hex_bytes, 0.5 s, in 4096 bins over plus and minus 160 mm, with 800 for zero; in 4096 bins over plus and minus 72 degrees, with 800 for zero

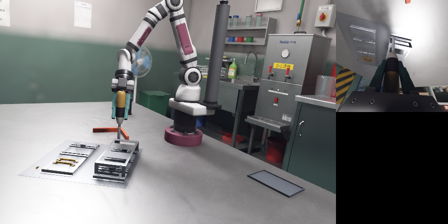R -154 240 919, 4 87 -49, 100 0 8, 33. Camera 376, 2 22 98, 100 -10 0

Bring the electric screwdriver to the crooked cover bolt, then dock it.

81B8008068077F280CFFF
